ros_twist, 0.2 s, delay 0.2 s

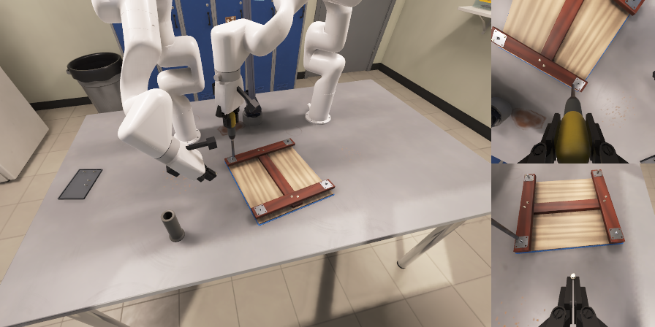R 441 -254 131, -6 58 -82, 100 9 0, 2. L 278 -146 216, 0 -1 -100, 67 -74 0, 34. Camera 940 -231 658, -69 14 -71, 22 98 -2

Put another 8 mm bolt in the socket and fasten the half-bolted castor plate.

right_twist: {linear: {x: 0.000, y: 0.000, z: 0.000}, angular: {x: 0.00, y: 0.00, z: 0.00}}
right_gripper: {position: 0.000}
left_twist: {linear: {x: 0.000, y: 0.000, z: 0.000}, angular: {x: 0.00, y: 0.00, z: 0.00}}
left_gripper: {position: 0.000}
